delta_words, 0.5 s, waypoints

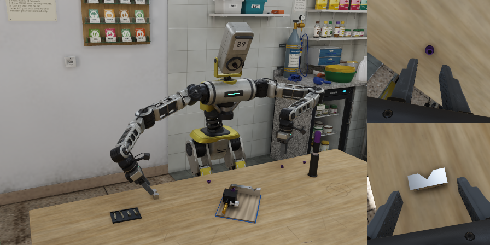R -143 731 1379, 55 82 16, 28 -1 -96, 74. L 530 696 1708, 0 100 0, -57 0 -82, 30. Base. Camera 779, 0 30 95, 100 -1 0

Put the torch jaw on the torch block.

R right 19 down 29 away 7 tipaway 1 L right 0 open 1 B500500500
